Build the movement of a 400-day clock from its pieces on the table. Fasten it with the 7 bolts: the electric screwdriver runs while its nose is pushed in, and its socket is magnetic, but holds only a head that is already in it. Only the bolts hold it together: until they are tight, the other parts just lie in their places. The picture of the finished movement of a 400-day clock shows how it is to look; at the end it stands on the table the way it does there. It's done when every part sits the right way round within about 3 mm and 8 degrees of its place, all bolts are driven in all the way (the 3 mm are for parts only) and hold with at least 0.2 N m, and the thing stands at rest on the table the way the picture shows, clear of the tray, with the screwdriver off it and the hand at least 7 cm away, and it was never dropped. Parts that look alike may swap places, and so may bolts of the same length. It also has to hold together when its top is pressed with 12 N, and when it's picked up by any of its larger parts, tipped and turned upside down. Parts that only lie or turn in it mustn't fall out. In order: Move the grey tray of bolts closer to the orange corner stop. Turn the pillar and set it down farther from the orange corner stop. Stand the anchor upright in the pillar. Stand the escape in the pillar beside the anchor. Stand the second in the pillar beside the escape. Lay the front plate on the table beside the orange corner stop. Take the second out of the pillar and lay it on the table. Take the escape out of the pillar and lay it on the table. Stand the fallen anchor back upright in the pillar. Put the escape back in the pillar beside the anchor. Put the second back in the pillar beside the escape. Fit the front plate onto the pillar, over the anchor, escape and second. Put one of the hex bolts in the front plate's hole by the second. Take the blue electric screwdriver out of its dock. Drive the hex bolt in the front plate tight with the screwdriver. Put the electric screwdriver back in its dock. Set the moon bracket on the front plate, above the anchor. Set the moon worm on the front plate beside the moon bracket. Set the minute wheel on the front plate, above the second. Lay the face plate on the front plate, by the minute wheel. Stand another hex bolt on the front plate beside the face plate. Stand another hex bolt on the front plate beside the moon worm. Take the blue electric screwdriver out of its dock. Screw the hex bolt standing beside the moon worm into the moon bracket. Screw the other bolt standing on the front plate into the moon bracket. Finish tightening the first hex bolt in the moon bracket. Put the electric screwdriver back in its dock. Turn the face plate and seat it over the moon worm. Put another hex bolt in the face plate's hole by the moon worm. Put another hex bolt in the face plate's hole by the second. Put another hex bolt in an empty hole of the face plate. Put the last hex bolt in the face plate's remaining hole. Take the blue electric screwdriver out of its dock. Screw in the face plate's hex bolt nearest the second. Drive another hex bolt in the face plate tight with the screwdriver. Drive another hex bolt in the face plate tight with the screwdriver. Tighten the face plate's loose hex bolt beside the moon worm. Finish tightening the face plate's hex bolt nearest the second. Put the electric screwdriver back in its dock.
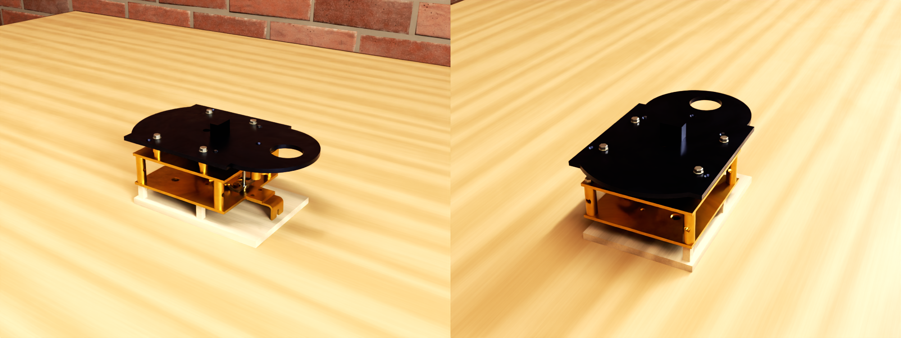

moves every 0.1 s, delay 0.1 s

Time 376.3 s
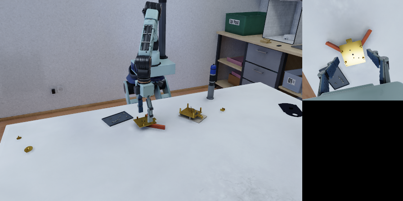C525 R496648524502600498544498410103e506529596

R500497500
hold
hold
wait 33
R500497500500502500500
R500494500500506500500
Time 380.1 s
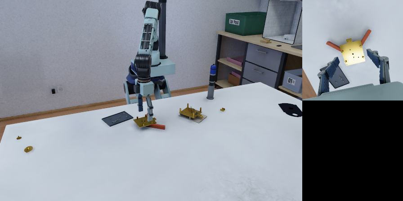C525 R496646524502600498544498410103e506528596

R499488501500512500500
R498483502500518500500
R498478502500525500500
R498477503500531500500
R497480503500534500500
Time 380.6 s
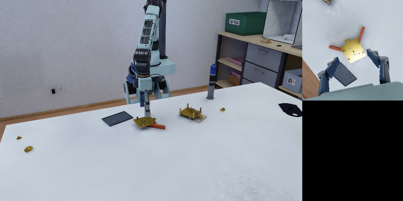C525 R495639524501600498518498402103e508524599

R497484503500535500500
R498490502501533500500
R498495502501528500500
R498498502500522500500
R499500502500514500500
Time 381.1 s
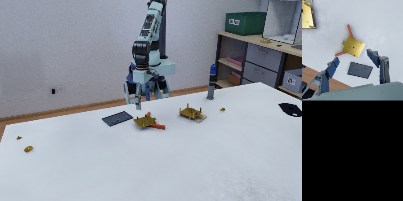C525 R493631525500600498457498410103e513522602

R500500500500508501500
hold
R500500500500500500500
hold
hold
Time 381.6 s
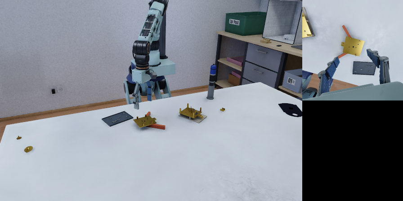C525 R493631525499600498444498417103e514522602

hold
hold
R502500501 B500498500
R503500501 B500497500
R504500502 B500495500
R506500502 B500494500
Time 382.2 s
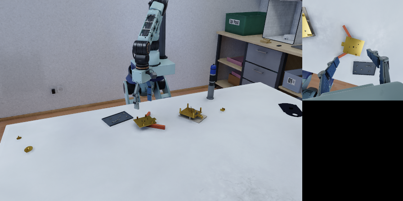C525 R493631526499600498445498417103e514522603

R508500503 B500492500
R508500503 B500491500
R510500504 B500489500
R511500504 B500488500
R512500504 B500487500
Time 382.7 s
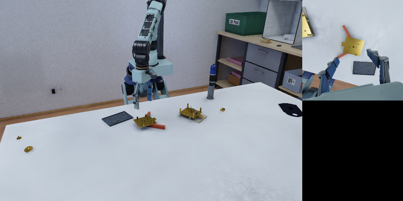C525 R493631526499600498445498417103e511521603

R513500505 B500486500
R514501506 B500485500
R514500506 B500485499
R515500505 B500485499
R516500505 B500484500
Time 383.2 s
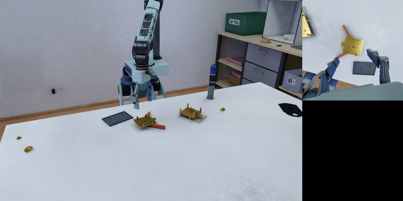C525 R493631526499600498445498417103e507519603

R515500506 B500483500
R515500506 B500483500
R516500506 B500483500
R516500506 B500484500
R515500506 B500484500
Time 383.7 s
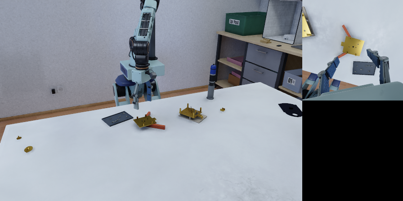C525 R493631526499600498444498417103e502518602

R514500505 B500485500
R514500505 B500486500
R514500505 B500486500
R512500505 B500487500
R510500504 B500488499
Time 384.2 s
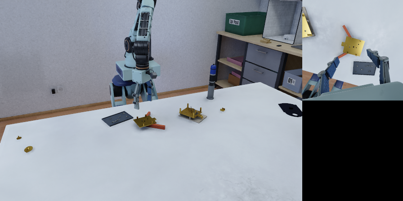C525 R493631526499600498444498417103e498517602

R510500504 B500489499
R509500503 B500490500
R507500503 B500492500
R507500503 B500494500
R505500502 B500495500
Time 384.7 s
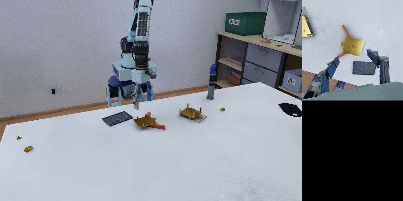C525 R492631526499600498444498417103e494516602

R503500501 B500496500
R501500500
hold
hold
hold
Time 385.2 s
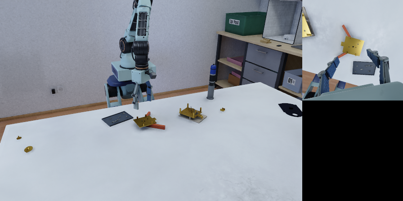C525 R492631526499600498444498417103e493516602

hold
hold
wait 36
R501501499502501501500
R502503498504504502522
R503507496507508505500
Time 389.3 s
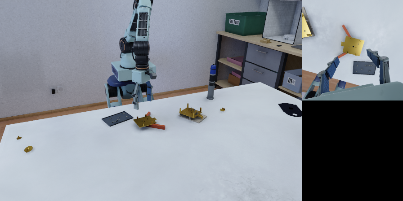C525 R493631525498600500443499418103e494516601

R505510493511511507500
R508514490515515510500
R508517488517518513500
R508518489516518515500
R507518490515516515500
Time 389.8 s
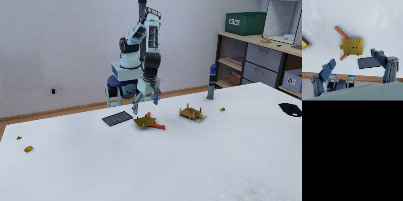C525 R496637521486596523425505434126e503536586

R506518493512513514500
R503521496510511512500
R501521500507508509500
R499519503504505504500
R499513504501502501500
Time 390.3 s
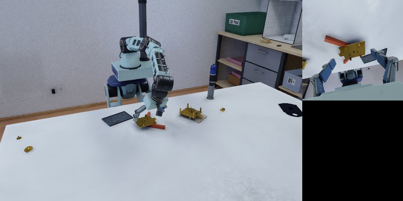C525 R498649518472583548411497454125e502571570

R499508503
R499505502500500500500
hold
hold
hold
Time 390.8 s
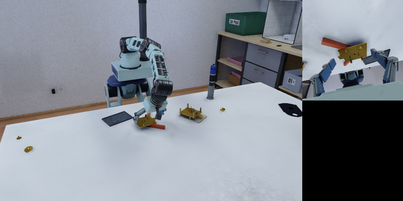C525 R497652519472582549411497455125e502573570

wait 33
R500501501
R499503502
R498505503
R497508505501500499500
R497509506
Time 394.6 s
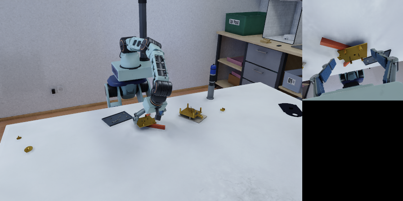C525 R497654520472582549411497455125e502573570

R497509506
R498507505
R498506503
R499503502
R500501501
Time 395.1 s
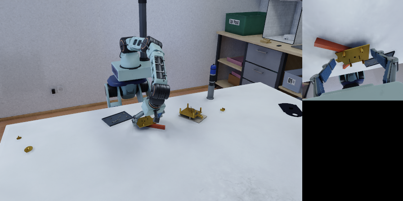C525 R495658523473582550411498455125e504571571

hold
hold
hold
R500500500500500500473
hold
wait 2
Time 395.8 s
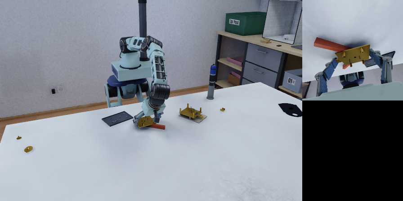C525 R496658523473582550411498455112e504571571

hold
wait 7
R500498500
R500494500
R500488500
R500484500
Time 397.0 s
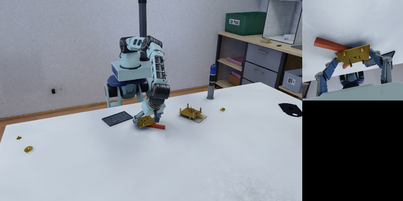C525 R495658523473582550411498455112e504570571

R500485500
R500488500
R500492500
hold
hold
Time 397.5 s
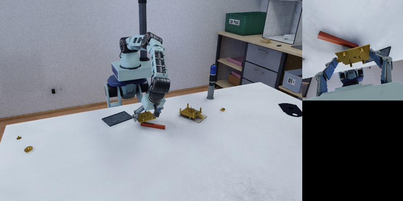C525 R495651523473582550411498455112e504566572

hold
hold
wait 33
R501498500501499499500
R503496499502496496500
R506494498503491492500
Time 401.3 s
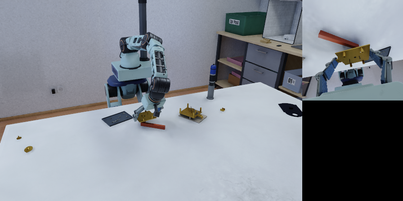C525 R496650523473582550412500453112e504566572

R509490498505485487500
R513487497506479483500
R515485496507475479500
R517485497507473477500
R517486497507472476500
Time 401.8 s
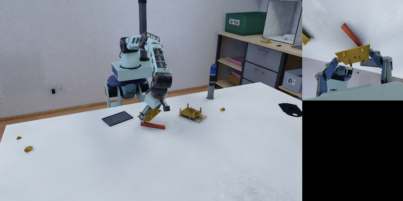C525 R503645521480584550439529427112e501565571

R516487497506472476500
R516489497506472476500
R516489498505473476500
R516490498504472476500
R516490498503472476500
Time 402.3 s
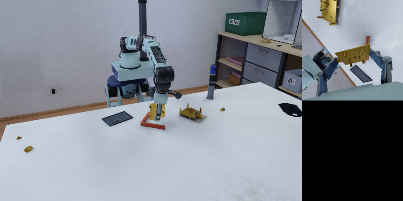C525 R512639520490585552495551414112e496567569

R516491499503472476500
R515491501502472476500
R515491501501472476500
R514491502501472475500
R514493502500472476500
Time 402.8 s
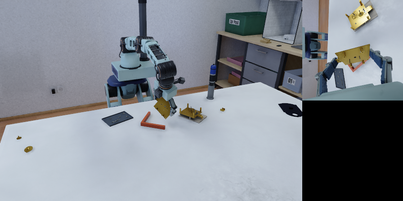C525 R521633520501585553561541432112e495568568

R514493503499472476500
R514493504498471475500
R513494504498473476500
R512494505497473476500
R512495506497472476500
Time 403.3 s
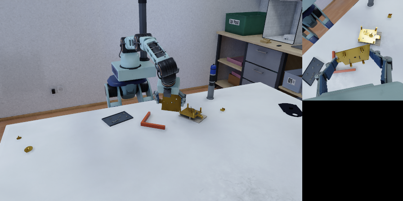C525 R528629523512583555597502477112e493565568

R511495507496472475500
R511497508495473475500
R511496509494473475500
R511496510494473475500
R510497511493473476500
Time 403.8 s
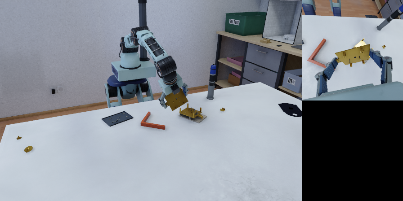C525 R534627528522580556582454534112e490556570

R509497511492473476500
R510498512492473475500
R510499512491474475500
R509500512491474475500
R508499513490474475500
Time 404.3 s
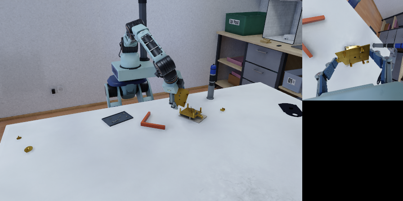C525 R538627534529577557534436569112e484549572

R508500514489474475500
R507501515488475475500
R507502515488476476500
R508503515488476476500
R508504516487475475500
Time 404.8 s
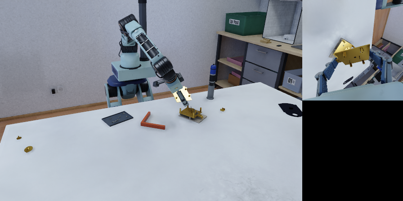C525 R542628542538573557462456582112e475544573

R507505515487477477500
R506505513488480479500
R505504510491485484500
R503503507494490489500
R502501504497494494500
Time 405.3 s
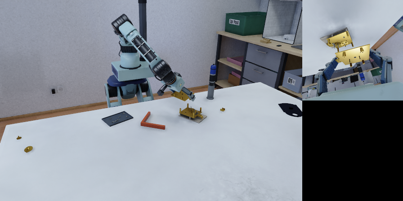C525 R545632549544570557425494566112e467544572

hold
hold
R500500500500500500500
hold
hold
B500504500
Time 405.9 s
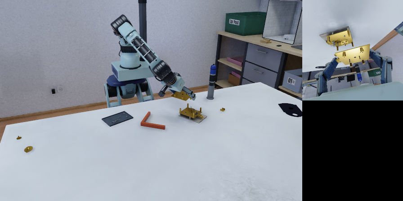C525 R546632549544569557422498563112e466544572

B500510500
B500517500
B500523500
B500527500
B500531500
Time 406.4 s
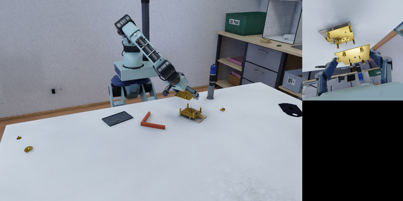C525 R552632552544569557422498563112e472545574

B500533500
B500534500
B500534500
B500532500
B500529500
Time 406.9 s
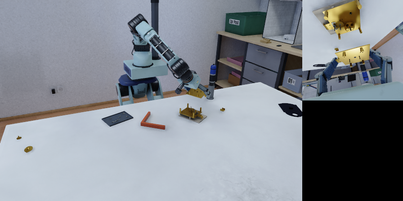C525 R569632558544569557422498563112e489544580

B500524500
B500520500
B500514500
B500508500
hold
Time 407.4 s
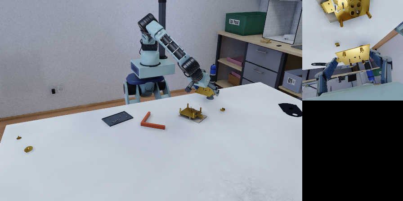C525 R580632563544570557422498563112e500544585

hold
hold
hold
hold
hold
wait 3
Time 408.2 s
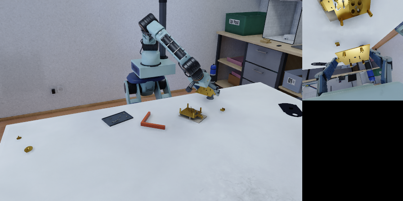C525 R581632563544569557422498563112e501544585

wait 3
R500500500
R499501500
R499502500
R498502500
hold
R499501499
hold
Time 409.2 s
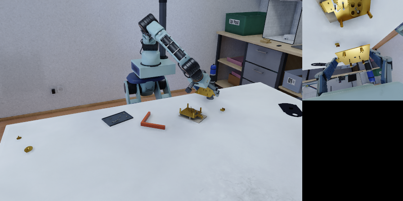C525 R580633563544569557422498563112e501545585

hold
hold
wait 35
R500502500
R501505501
R501509501
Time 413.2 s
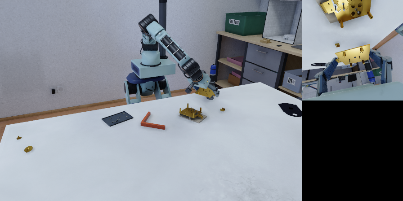C525 R580634563544569557422498563112e501545584

R502514501
R502519500
R501522500
R499520500
R499517500
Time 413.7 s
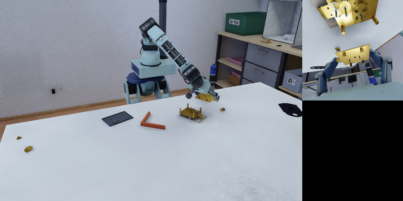C525 R581642563544569557422498563112e502550582

R499512500
R500507500
R500502499
hold
hold
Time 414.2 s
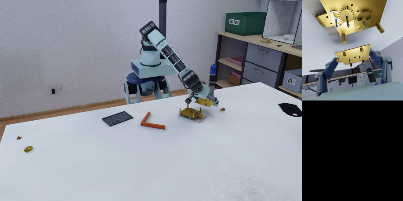C525 R581648563544569557422498563112e502554581

hold
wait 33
R498499499
R496496498
R491493494
R486489490
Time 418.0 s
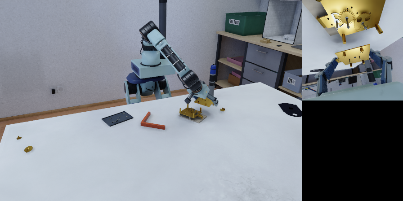C525 R580647562544569557422498563112e502553581

R480489487499499502500
R475491483498499504500
R473495481497500506500
R473499480496500508500
R474502481496499509500
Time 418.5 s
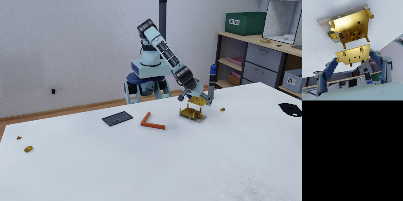C525 R567643553539574554422495563112e499551582

R477504484496499508500
R481507487497500507500
R488508492498500504500
R494509496499499502500
R498508498499500501500
